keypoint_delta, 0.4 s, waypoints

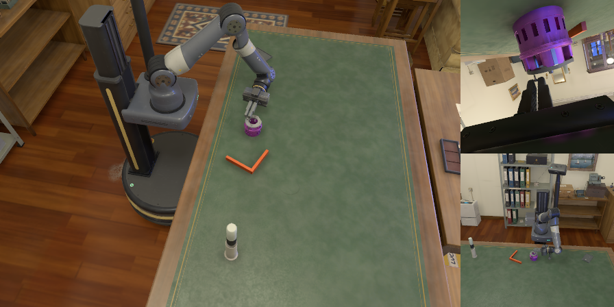R 83 1116 1035, -38 22 -90, 92 -1 -39, 6. Base. Camera 1205, 0 80 59, 100 0 0

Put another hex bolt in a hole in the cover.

R501506500506500498495501503
